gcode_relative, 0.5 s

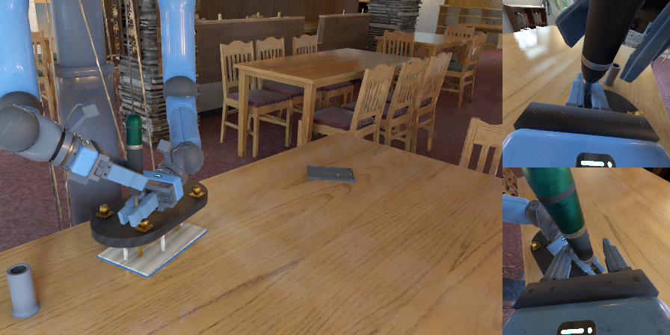R 515 -106 216, 15 84 -52, 99 -14 5, 60. L 528 -126 140, 50 -84 -21, -86 -50 -3, 14. Base. Camera 1291 -403 573, -74 55 -38, 58 81 3

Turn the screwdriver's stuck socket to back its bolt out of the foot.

T2 G91 G1 X0.0 Y0.0 Z0.0 A0.0 B0.0 C0.0 S0.2
